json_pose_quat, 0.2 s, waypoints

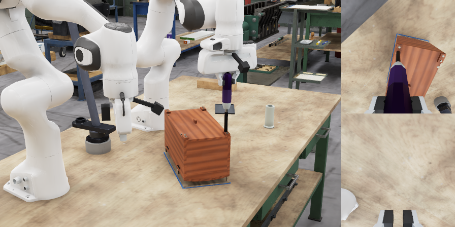R 440 -460 300, 0 0 -100, 61 -79 0, 11. L 549 -18 354, -1 0 -100, -60 -80 0, 28. Camera 1131 -1455 757, -46 83 -32, 88 48 -1
{"right": {"position": [0.440, -0.460, 0.300], "rotation": [0.002, 0.947, 0.320, 0.001], "gripper": 0.011}, "left": {"position": [0.549, -0.018, 0.354], "rotation": [0.001, -0.950, 0.313, 0.004], "gripper": 0.028}}

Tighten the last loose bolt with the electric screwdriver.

{"right": {"rotation": [0.003, 0.947, 0.322, 0.001]}, "left": {"position": [0.549, -0.018, 0.350], "rotation": [0.000, -0.951, 0.309, 0.006], "gripper": 0.000}}
